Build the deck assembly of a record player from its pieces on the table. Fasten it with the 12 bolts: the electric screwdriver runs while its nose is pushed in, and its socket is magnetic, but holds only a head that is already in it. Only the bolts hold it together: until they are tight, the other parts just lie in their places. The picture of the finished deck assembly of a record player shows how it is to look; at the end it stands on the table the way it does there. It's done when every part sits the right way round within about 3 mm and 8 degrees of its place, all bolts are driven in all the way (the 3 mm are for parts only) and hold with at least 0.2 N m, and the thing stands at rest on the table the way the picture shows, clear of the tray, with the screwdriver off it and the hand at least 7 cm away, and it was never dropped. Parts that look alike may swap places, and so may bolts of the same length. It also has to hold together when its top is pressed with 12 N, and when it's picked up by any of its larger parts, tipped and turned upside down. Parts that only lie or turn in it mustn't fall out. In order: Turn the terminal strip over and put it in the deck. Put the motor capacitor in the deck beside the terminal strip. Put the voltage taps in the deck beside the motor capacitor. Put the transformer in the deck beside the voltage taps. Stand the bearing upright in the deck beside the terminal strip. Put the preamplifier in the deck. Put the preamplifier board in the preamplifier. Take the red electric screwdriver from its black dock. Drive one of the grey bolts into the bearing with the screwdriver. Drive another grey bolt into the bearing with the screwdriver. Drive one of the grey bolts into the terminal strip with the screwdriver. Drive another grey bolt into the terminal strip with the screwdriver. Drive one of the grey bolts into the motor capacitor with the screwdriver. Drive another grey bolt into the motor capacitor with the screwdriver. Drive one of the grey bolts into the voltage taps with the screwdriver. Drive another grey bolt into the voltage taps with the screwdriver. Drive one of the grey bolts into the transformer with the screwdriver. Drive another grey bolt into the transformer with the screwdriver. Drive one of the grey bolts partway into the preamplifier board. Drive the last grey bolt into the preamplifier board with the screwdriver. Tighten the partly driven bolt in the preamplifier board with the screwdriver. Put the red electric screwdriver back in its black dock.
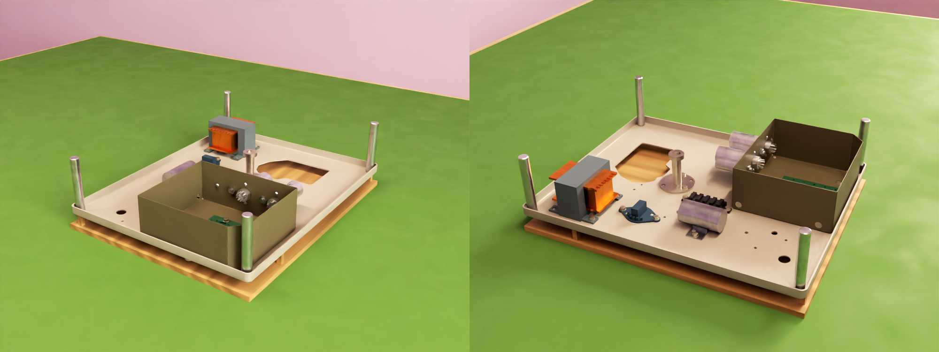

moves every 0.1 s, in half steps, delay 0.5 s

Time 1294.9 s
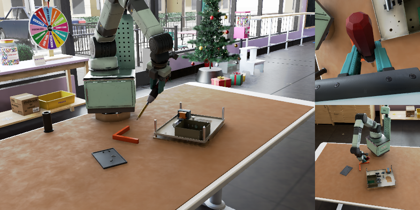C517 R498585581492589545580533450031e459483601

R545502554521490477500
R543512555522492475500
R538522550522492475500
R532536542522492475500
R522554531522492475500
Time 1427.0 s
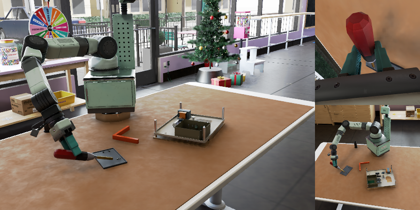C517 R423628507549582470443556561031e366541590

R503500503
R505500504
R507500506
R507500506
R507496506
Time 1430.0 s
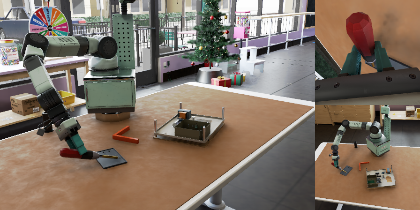C517 R427628509549582471443556561031e366539590

hold
hold
hold
hold
hold
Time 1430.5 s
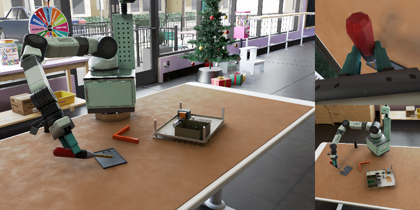C517 R422626507549582471443555561031e365540591

hold
hold
hold
hold
hold
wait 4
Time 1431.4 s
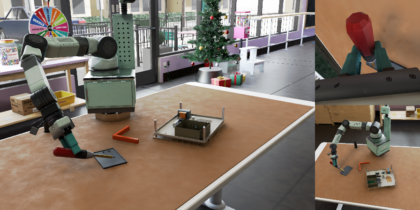C517 R422626507549582470443556561031e365540591

hold
hold
hold
hold
hold
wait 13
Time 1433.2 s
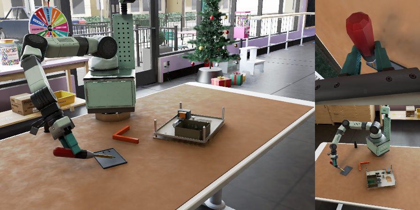C517 R422626507549582470443556561031e365540591

hold
hold
hold
hold
hold
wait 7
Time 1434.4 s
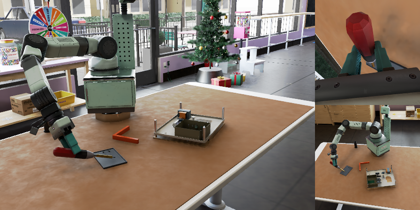C517 R422626507549582470443556561031e365540591

hold
hold
hold
hold
hold
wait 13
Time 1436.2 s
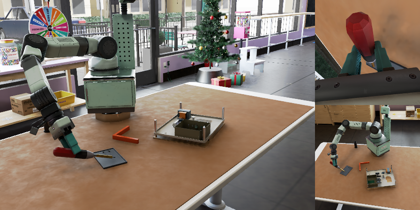C517 R422626507549582470443556561031e365540591

hold
hold
hold
hold
hold
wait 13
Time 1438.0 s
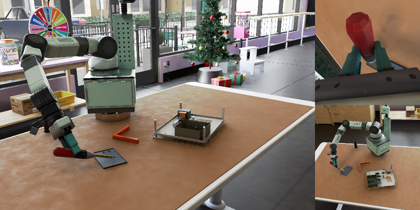C517 R422626507549582470443556561031e365540591

R501488502504504501500
R509476507512508503500
R528468512519514505500
R547468519527518507500
R563468528528522510500
R570470532528522512500
R579472538528522512500e580436472
R580472541529524514500
R581472543527524514500
